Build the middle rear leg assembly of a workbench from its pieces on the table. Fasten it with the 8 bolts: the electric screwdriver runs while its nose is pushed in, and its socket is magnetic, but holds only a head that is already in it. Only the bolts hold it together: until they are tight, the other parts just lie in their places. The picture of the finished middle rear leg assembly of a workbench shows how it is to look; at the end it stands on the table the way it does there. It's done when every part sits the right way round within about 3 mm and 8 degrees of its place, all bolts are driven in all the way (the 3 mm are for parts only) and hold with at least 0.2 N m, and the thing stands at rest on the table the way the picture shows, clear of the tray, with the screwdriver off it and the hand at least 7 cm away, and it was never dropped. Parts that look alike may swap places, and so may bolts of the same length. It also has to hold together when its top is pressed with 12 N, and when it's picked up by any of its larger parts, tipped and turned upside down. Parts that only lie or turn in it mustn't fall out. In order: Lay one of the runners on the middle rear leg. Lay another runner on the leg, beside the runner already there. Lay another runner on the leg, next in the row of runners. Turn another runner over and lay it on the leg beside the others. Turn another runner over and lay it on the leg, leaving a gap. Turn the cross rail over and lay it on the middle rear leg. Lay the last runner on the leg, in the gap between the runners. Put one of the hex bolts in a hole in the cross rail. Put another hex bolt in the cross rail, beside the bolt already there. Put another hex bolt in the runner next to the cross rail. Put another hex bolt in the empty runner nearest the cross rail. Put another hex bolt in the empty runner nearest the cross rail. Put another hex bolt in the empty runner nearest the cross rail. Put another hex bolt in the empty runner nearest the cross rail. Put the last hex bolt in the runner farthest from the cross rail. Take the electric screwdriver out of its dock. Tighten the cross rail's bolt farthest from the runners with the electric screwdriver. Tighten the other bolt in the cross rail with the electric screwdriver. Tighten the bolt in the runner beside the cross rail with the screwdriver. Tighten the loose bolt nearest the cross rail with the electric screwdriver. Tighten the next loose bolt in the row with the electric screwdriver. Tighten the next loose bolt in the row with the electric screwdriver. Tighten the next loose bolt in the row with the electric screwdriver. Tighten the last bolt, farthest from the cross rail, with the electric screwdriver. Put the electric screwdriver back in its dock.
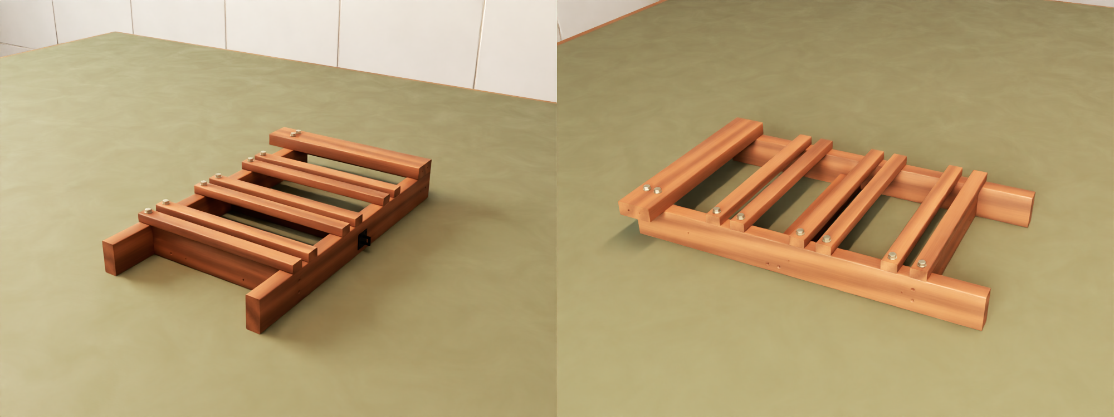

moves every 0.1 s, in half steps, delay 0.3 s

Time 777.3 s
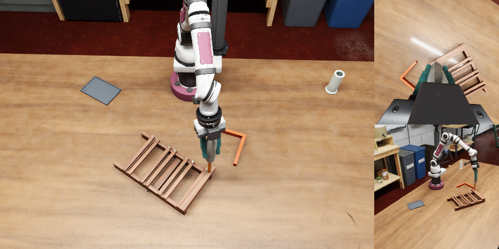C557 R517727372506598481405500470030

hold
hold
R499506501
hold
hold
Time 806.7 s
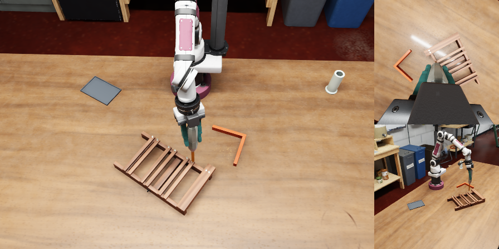C557 R503723381507598482406500467030

hold
hold
hold
hold
hold
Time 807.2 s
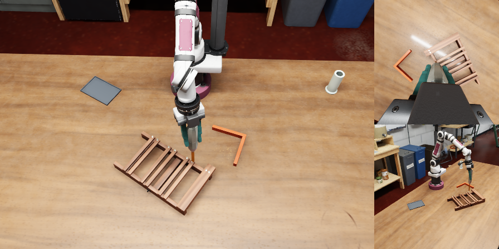C557 R503723381507598482406500467030

hold
hold
hold
hold
hold
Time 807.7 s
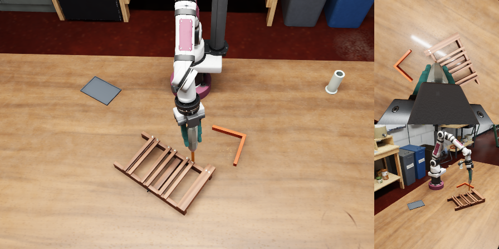C557 R503723381507598482406500467030

hold
hold
hold
hold
hold
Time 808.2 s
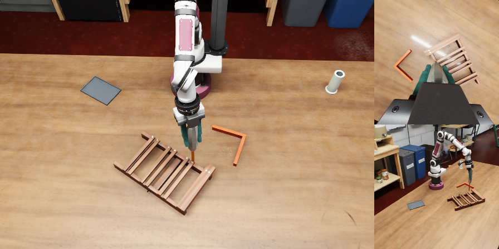C557 R503723381507598482406500467030

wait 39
R499498501499500501500
R500500503
R500502506
R499506507
R500506506499500501500
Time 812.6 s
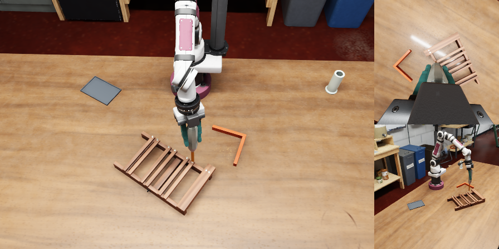C557 R503723381506598481406500467030

R500504506
hold
hold
hold
hold
